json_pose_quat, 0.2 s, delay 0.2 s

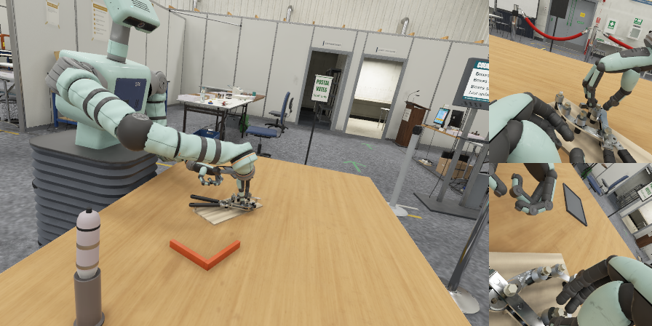R 605 -86 53, 10 5 -99, -1 100 5, 13, tips 13 27 104, 20 52 106, 6 52 105. L 483 -55 54, 44 -74 -50, -86 -51 0, 4, tips 15 -27 90, 15 -52 91, 5 -36 62. Base. Camera 739 -944 449, -16 94 -30, 97 21 14
{"right": {"position": [0.605, -0.086, 0.053], "rotation": [0.052, -0.002, 0.998, 0.023], "gripper": 0.013, "thumb": [0.013, 0.027, 0.104], "index": [0.020, 0.052, 0.106], "middle": [0.006, 0.052, 0.105]}, "left": {"position": [0.483, -0.055, 0.054], "rotation": [0.248, 0.753, -0.430, 0.432], "gripper": 0.004, "thumb": [0.015, -0.027, 0.090], "index": [0.015, -0.052, 0.091], "middle": [0.005, -0.036, 0.062]}, "base": [0.000, 0.000, 0.000]}

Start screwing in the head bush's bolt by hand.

{"right": {"position": [0.604, -0.086, 0.053], "rotation": [0.054, -0.003, 0.998, 0.024], "gripper": 0.004, "thumb": [0.013, 0.032, 0.104], "index": [0.020, 0.047, 0.106], "middle": [0.006, 0.048, 0.105]}, "left": {"position": [0.482, -0.055, 0.054]}}
